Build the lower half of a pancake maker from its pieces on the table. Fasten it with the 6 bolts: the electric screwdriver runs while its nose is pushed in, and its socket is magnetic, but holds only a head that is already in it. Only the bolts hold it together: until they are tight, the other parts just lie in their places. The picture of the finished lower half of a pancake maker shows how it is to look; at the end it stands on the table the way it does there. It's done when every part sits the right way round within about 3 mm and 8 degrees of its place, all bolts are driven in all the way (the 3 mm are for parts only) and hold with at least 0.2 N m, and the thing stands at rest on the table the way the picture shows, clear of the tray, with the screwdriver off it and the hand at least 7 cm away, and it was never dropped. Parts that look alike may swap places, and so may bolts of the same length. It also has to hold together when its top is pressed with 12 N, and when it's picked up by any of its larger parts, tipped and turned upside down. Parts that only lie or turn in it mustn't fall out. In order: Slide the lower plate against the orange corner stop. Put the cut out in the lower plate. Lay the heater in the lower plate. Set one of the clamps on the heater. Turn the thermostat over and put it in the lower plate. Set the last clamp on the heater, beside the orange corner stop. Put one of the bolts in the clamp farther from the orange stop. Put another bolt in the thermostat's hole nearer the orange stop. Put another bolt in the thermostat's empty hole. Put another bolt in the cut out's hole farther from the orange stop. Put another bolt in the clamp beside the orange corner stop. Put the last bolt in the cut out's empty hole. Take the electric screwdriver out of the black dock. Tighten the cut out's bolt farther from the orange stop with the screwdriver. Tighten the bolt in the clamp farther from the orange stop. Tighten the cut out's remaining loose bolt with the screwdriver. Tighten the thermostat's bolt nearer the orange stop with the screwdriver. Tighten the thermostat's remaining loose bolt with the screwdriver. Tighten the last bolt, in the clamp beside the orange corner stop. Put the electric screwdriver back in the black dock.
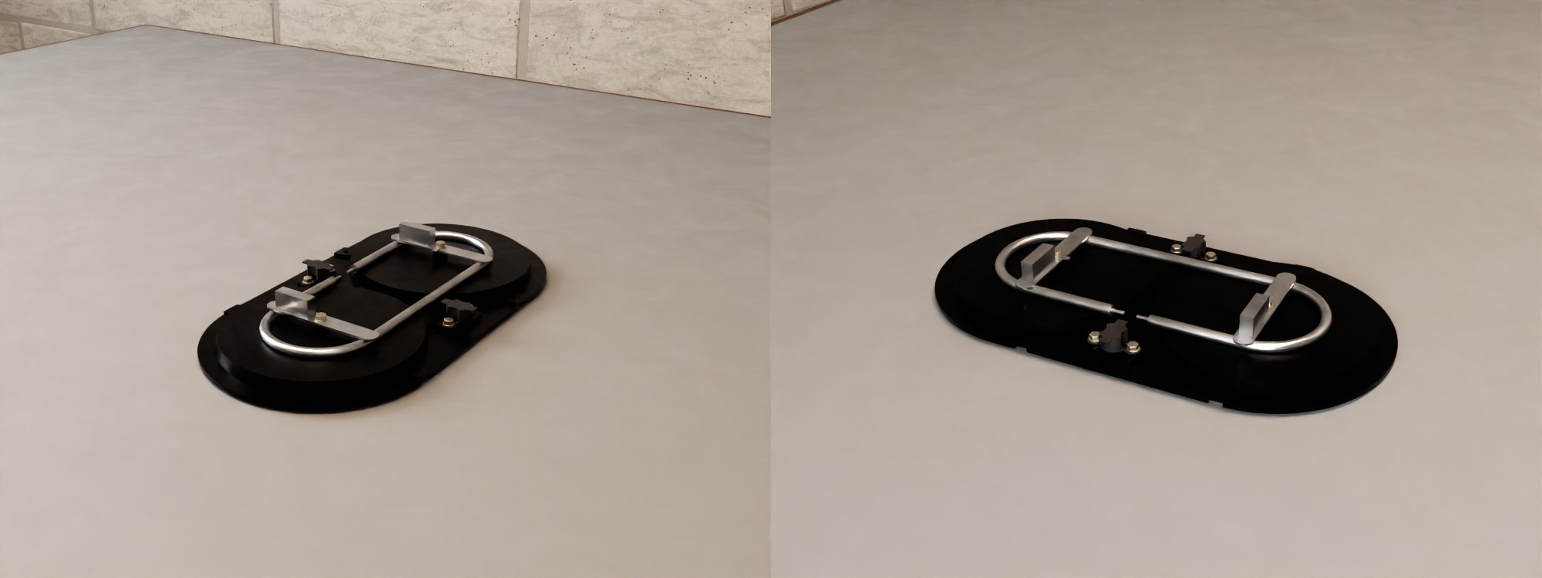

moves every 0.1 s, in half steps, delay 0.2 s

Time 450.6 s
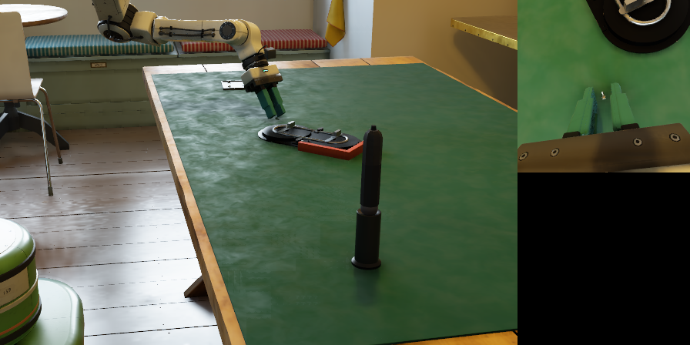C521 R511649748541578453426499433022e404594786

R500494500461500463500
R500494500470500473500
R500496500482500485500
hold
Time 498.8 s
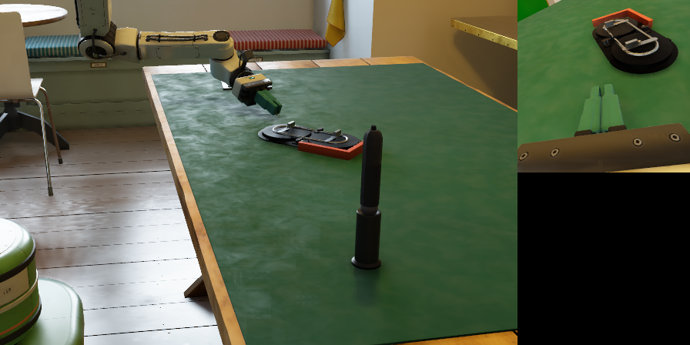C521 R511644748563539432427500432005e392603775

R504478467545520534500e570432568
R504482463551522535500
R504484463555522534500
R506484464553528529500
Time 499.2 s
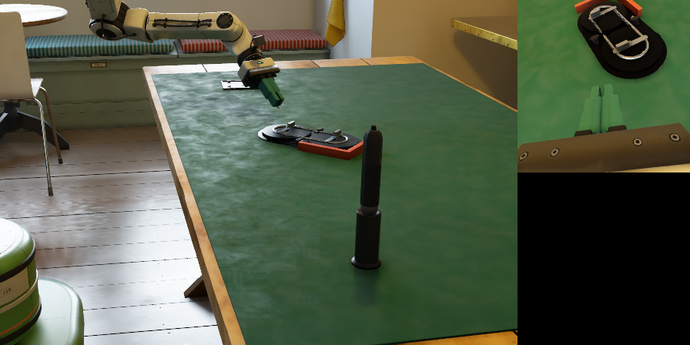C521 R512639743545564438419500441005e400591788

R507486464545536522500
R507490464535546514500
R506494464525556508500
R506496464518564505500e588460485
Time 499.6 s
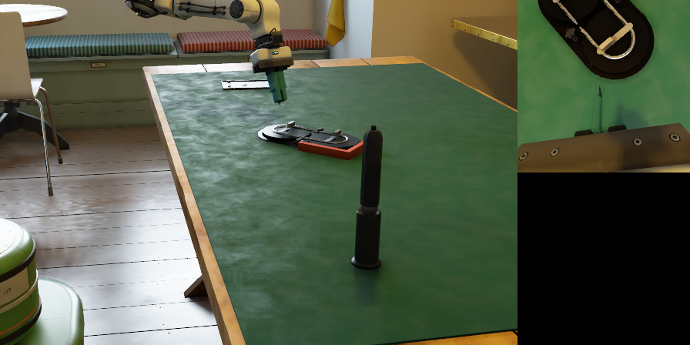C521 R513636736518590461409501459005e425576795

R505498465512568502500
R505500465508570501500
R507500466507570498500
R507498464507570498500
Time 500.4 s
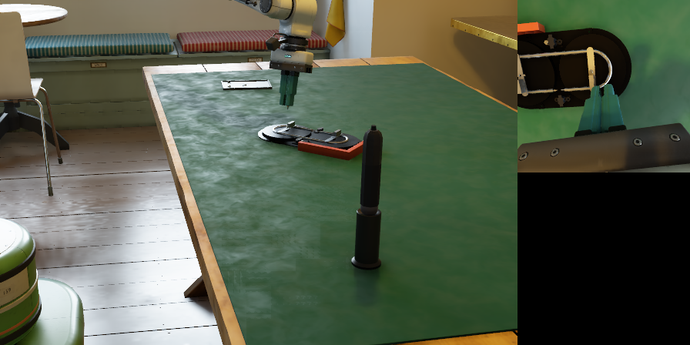C521 R517635720487597481417500556005e462559785

R505498465505570493500
R504500463505570493500
R506504462503570493500
R506508462502570490500
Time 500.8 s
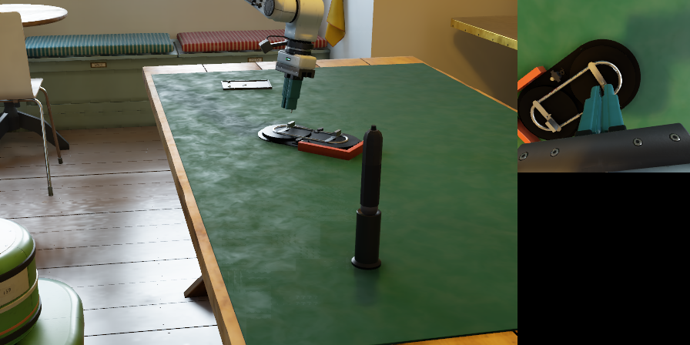C521 R518635713485598491449500586005e469557780

R507510460502570490500e528498466
R506514457500570489500
R507518455498570489500
R505518459498564489500
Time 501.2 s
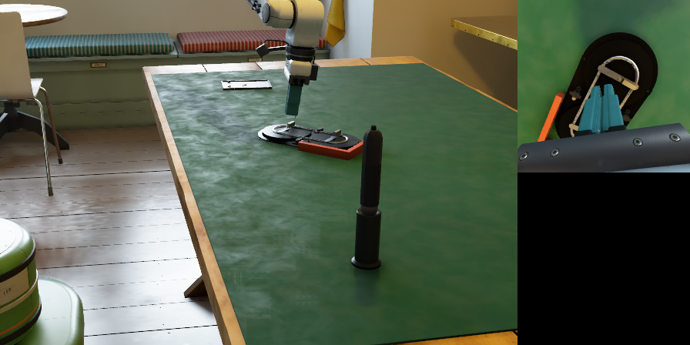C521 R519637704489599501504500600005e478555770

R503516465497554490500
R504512474497540492500
R503506482498528495500
R502502490498516499500
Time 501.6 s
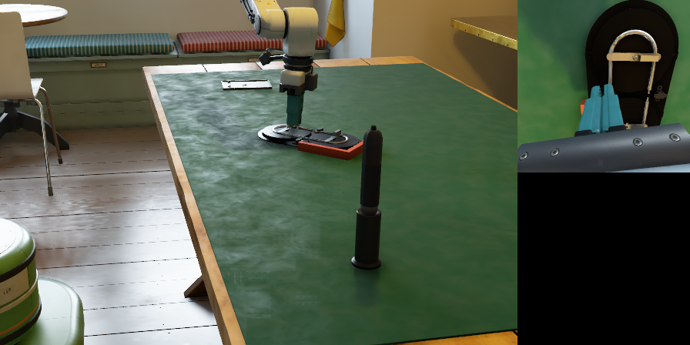C521 R520640696497600502545499589005e482554766

hold
R500500500
hold
hold
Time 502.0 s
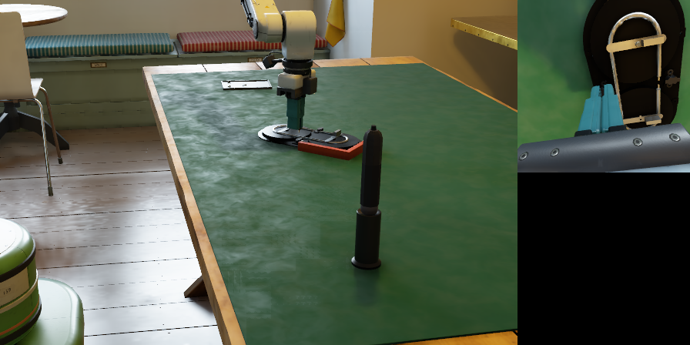C521 R521641694498600501554500584005e482554765

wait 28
R497506503
R494514504
R491522507
R491524507
R493522506
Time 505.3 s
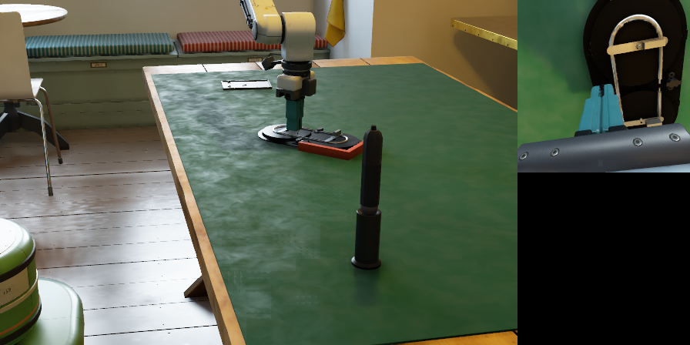C521 R520643695498600501554500584005e481555765

R496516500
R498508499
R498506499
Re497510503
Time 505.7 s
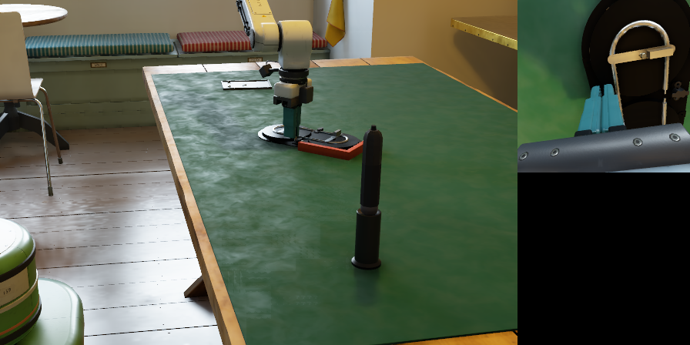C521 R519647696498600501554500584005e481557765

hold
hold
hold
hold
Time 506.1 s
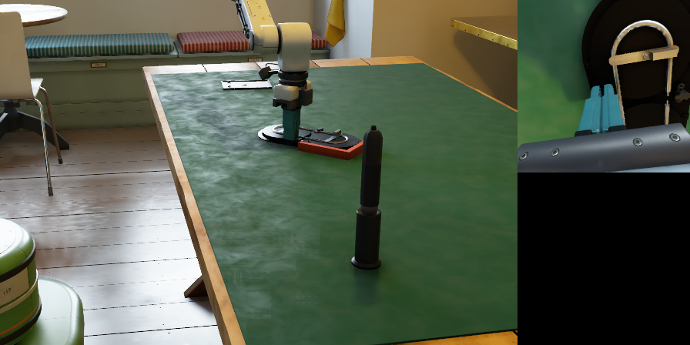C521 R518648696498600501554500584005e480559766

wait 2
R501500498
R500502500
R498502499
R500502500
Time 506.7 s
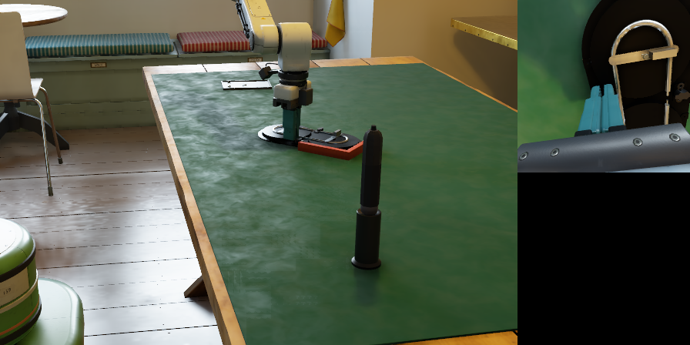C521 R519648696498600501554500584005e480559765

R498502499
hold
hold
hold
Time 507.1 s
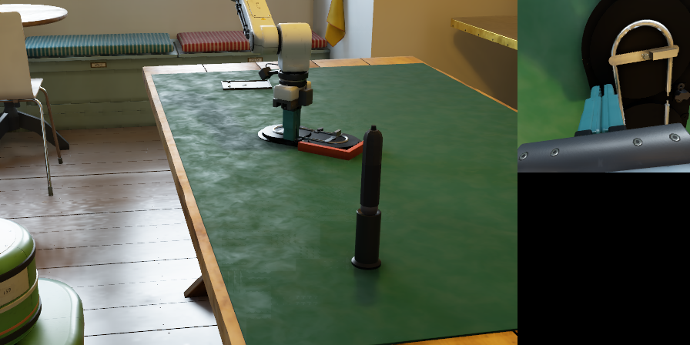C521 R519648696499600501554500584005e480559765

R500502500500500500500
R500502500500500500515
R498502499500500500506
hold
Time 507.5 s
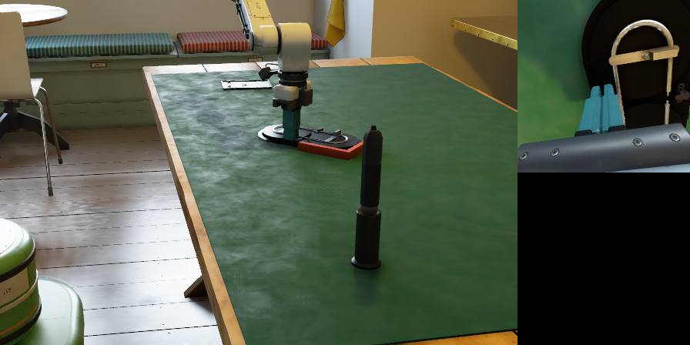C521 R519648696499600501554500584005e480559765

hold
hold
hold
R500498500
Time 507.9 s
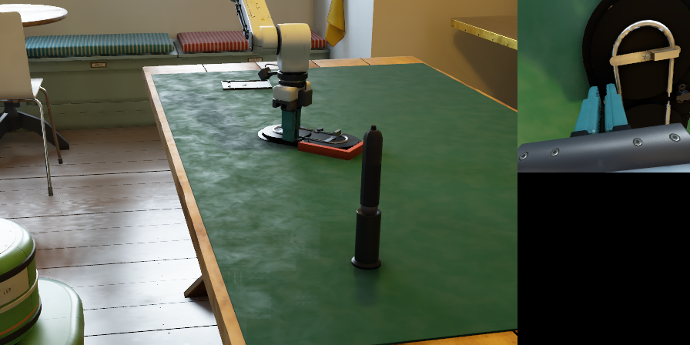C521 R518648696499600501554500584011e480559765

R500496500
R500490500
R501484498
R503480497
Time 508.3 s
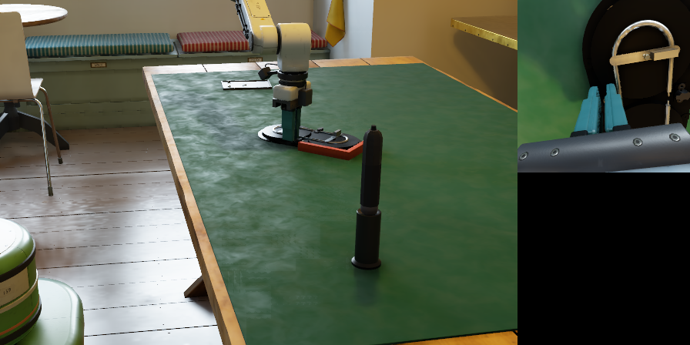C521 R518648696499600501554500584011e480559765

R512474492498500499500
R517472489499500497500
R515474489499500497500
R510482491
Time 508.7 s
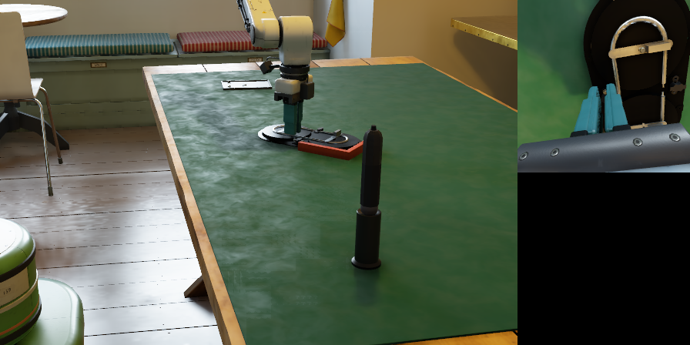C521 R520643695499600501554500584011e481557766

R506490496
hold
hold
hold
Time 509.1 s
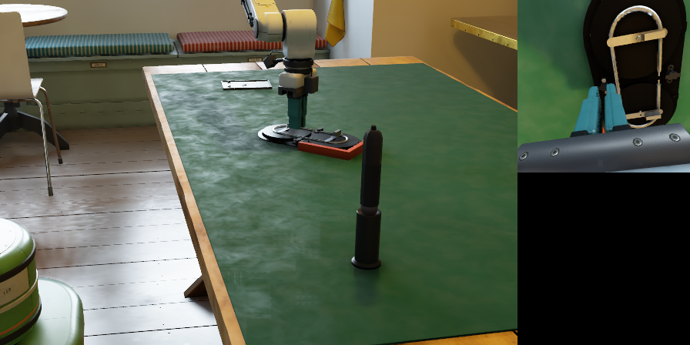C521 R522640693500600500554500584011e482554765

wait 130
R500498500500500500508
R496496509500494500500
R493492523500486500500
R487486544500472500500
R485478561500460500500
R480472578500448500500e446496567
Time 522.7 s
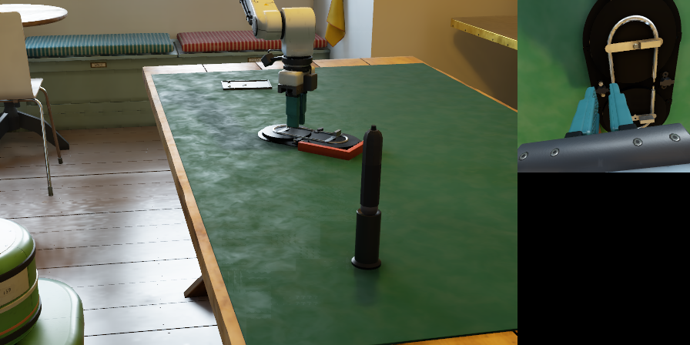C521 R521639696500600500548500588019e481554767

R476466589500440500500
R473464597500434500500
R472466601500434500500
R470470604500434500500e418492567
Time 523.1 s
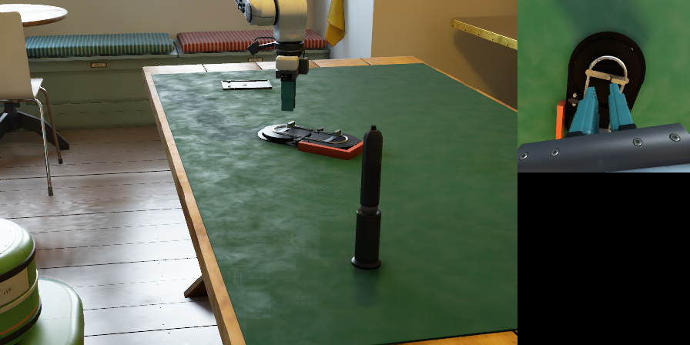C521 R516632716500600500505500600019e467552783

R469476606500432500500
R470484604499432502500
R470490604501430503500
R468496604502430501500e413504537
